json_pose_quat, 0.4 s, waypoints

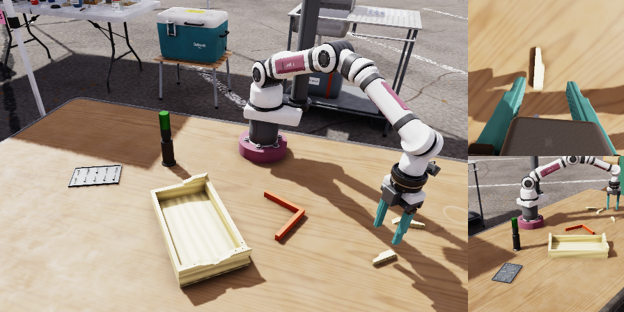R 379 383 91, 0 -1 -100, -76 -65 0, 48. Camera 1044 201 688, -79 -23 -56, -29 96 2
{"arm": {"position": [0.379, 0.383, 0.091], "rotation": [0.003, 0.907, -0.421, 0.003], "gripper": 0.048}}

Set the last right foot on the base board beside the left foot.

{"arm": {"position": [0.365, 0.416, 0.060], "rotation": [-0.001, 0.908, -0.419, 0.002]}}
